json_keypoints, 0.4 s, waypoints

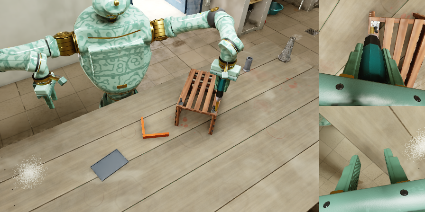R 396 -330 253, 0 0 -100, 97 -26 0, 40. L 561 380 299, 0 1 -100, -71 -70 0, 29. Base. Camera 1276 -119 1038, -66 21 -72, 29 96 1
{"right": {"points": [396.2, -329.8, 372.9, 367.3, -321.7, 252.9, 425.1, -337.3, 252.8]}, "left": {"points": [561.2, 379.6, 418.7, 543.3, 363.1, 298.7, 578.4, 397.6, 298.8]}, "base": [0.0, 0.0, 0.000]}

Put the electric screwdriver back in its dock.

{"right": {"points": [396.9, -329.4, 372.7, 367.9, -321.4, 252.7, 425.6, -337.0, 252.7]}, "left": {"points": [561.8, 380.8, 414.5, 554.0, 373.5, 294.6, 568.2, 387.7, 294.5]}}
